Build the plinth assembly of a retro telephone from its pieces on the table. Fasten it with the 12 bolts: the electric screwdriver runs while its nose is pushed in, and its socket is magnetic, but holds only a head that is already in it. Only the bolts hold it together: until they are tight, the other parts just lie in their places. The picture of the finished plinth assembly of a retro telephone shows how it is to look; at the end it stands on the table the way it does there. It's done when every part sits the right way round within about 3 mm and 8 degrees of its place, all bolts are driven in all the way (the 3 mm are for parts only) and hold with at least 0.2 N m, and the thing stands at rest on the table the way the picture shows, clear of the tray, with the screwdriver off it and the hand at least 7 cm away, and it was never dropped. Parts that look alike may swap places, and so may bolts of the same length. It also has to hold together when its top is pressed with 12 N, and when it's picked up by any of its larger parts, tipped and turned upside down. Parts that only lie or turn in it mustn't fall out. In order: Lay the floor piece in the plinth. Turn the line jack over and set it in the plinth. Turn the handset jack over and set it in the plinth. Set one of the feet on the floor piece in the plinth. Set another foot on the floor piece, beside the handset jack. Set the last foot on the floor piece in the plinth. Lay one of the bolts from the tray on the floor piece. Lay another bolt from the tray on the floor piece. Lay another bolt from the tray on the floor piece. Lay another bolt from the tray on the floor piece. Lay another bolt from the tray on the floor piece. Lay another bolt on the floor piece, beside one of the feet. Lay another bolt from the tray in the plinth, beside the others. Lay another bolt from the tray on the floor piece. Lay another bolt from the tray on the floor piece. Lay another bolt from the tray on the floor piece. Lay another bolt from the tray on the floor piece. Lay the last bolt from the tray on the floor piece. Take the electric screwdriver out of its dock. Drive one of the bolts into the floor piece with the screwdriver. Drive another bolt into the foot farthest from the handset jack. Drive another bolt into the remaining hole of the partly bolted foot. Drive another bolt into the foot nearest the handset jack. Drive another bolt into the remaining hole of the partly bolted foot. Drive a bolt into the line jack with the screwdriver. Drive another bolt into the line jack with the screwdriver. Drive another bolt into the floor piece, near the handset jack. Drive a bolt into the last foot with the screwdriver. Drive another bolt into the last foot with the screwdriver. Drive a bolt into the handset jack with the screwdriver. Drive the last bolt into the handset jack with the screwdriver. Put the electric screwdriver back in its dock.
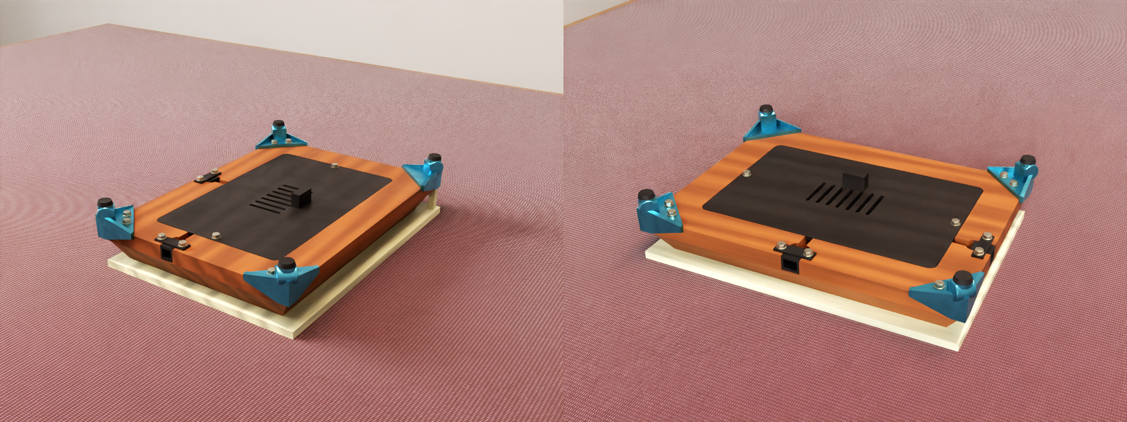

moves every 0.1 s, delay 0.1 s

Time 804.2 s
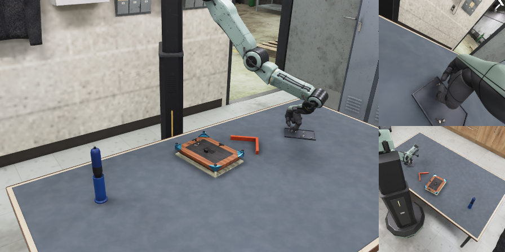C525 R630695666492599508481490598003t523540629i524572631m508552589r486549580e582610680

R499507500
R500504500
hold
Rt499499501
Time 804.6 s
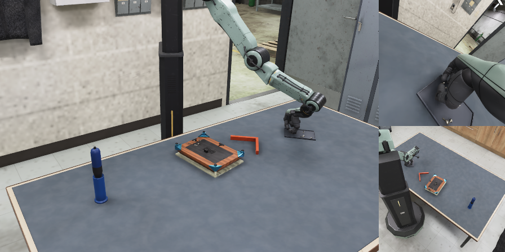C525 R629699666492599509482490598002t523541628i524572631m508552589r486549580e583608678

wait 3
Rt499502501i500497500
Rt499504501i500495500
hold
R500501501t500503501i501495500
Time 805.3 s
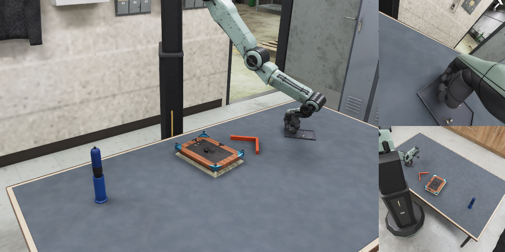C525 R629699665493599508482490598000t522544628i524569631m508552589r486549580e583609678

Rt500502501i500495500
Rt500503501
Rt500503500i500498500
Rt500499500i500499500
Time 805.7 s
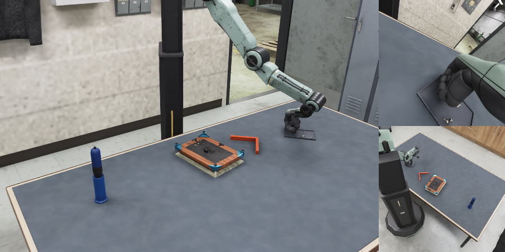C525 R629699666492599508482490598000t522547628i525564631m508552589r486549580e583609679

Rt501501499i501497499m500500498r500500498
Rm500500496r500500496
hold
Ri500498499m500500496r500500497
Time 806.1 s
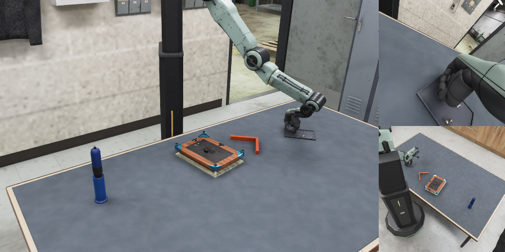C525 R629699666492599508482490598000t522547628i526563631m508552587r486549578e583609679

Rm500500497r500501497
Rm500500497
R500500500
R500497500r500500499
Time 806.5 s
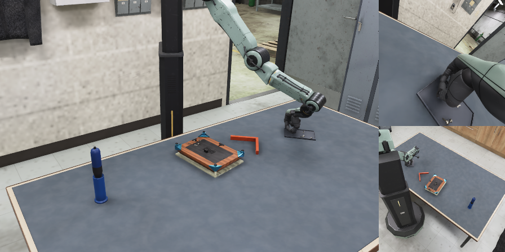C525 R629699666492599508482490598000t522547628i525563631m508552583r486550574e583609679

R500494500
R500493500
R500495500
hold
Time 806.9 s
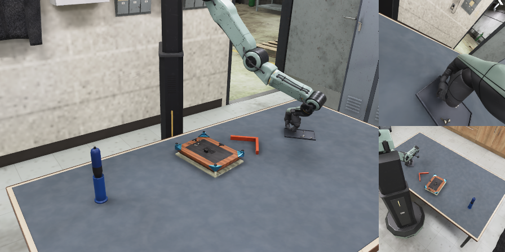C525 R629697666493599508482490598000t523547628i525563631m508552582r486550573e582610679

hold
hold
hold
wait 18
R497497499500503500500
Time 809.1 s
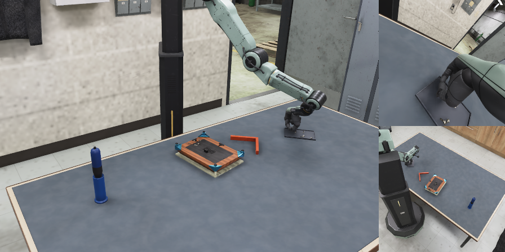C525 R629696666492599509482490598000t523547628i525563631m508552582r486550573e581610680

R493492498500507500500
R489489496500511500500m500500501r500500501
R486490495500515500500
R485493495500517500500t500501499
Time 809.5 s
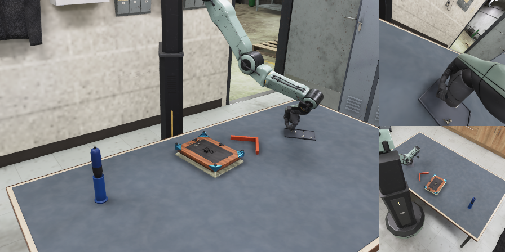C525 R627693665493599509492491599000t523547628i525563631m508552582r486550573e575615682

R484494495500517500500t500501500m500500501r500500501
R484495495500517500500
R484495495500517500500
R484496495500517500500
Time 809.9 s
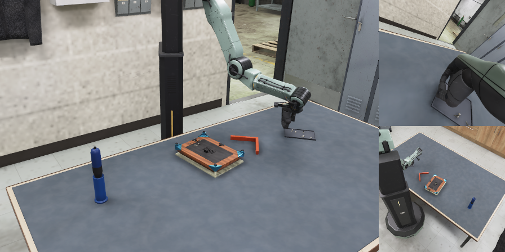C525 R620690663496599510518491598000t522547628i525563631m508552583r486550574e563623685

R484496494500517500500m500500501
R484496494500517500500
R484496494500516500500r500500501
R484496494500516500500
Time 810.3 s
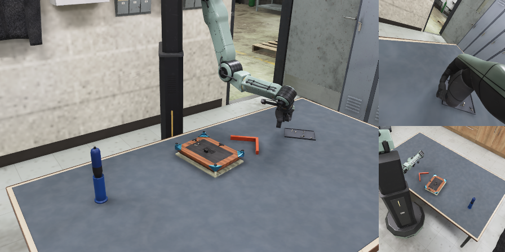C525 R613688660499599511543491590000t522547629i525563631m508552584r486550574e552628690

R484496494500517501500
R484497495500517501500
R485497495499517500500
R485496494499516500500
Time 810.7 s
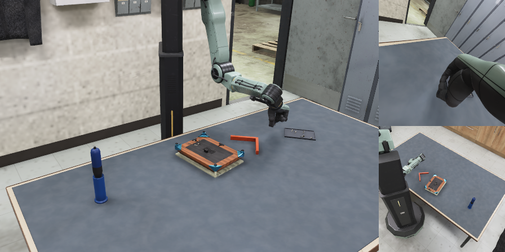C525 R606686658501599511564491576000t522547629i525563631m508552584r486550575e543631696

R485496494500516500500
R485497494500517500500
R484498495500517501500
R483498495500516501500
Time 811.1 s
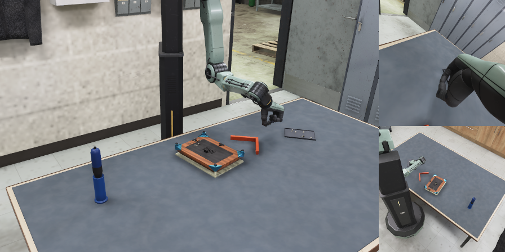C525 R600685655504599510582491557000t522547629i525563631m508552584r486550575e536634703

R483498494499516500500
R484498494499517500500
R485498494500517501500
R485497494500517501500
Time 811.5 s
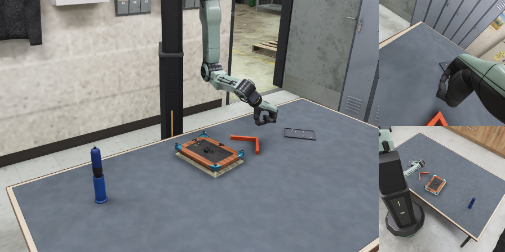C525 R593684653506599508594491534000t522547629i525563631m508552584r486550575e531635711

R485497494500516500500
R485497494499516500500
R485497494499517501500
R485498495500517501500
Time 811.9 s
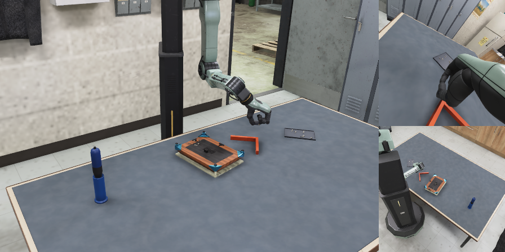C525 R586682650508599507599492509000t522547629i525563631m508552584r486550575e528635719

R485499496500517501500
R485498496500517500500
R485498495499516500500
R485499494499516501500
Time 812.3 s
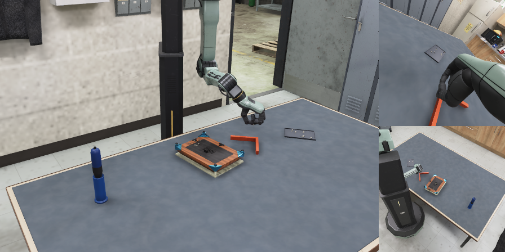C525 R580681648509599505598492483000t522547629i525563631m508552584r486550575e526635727

R485499494500517501500t500501499
R485498494500517501500
R484499495500517501500
R485499495499516500500i500499500
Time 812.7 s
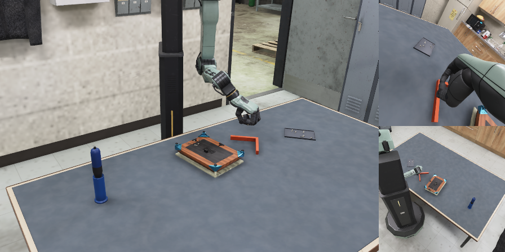C525 R573681645509600503591493458000t522547628i525563630m508552584r486550575e525634735

R485499495500516500500
R485498494500517501500
R484499494500517501500
R484499494499517501500
